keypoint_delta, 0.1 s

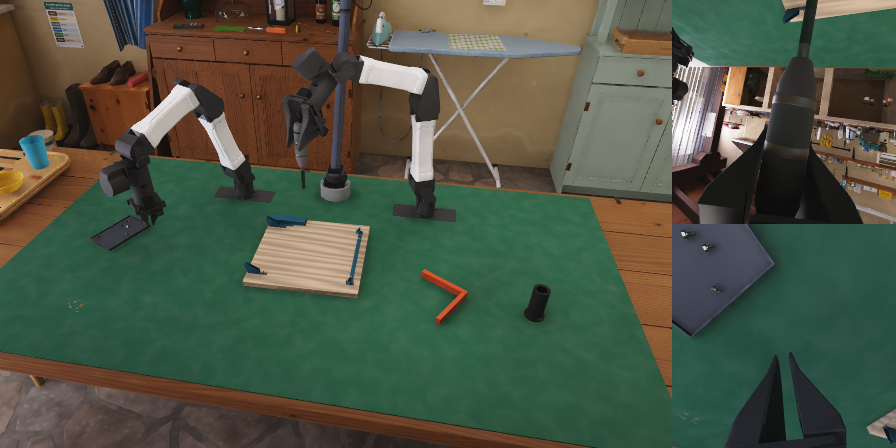R -535 847 1200, 6 99 -9, 86 -1 52, 12. L -104 597 1191, -50 49 -71, 81 -2 -58, 35. Camera 916, 0 58 82, 100 0 0

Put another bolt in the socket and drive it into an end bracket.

R464500506497500503488502514 L500500500492500506508500494
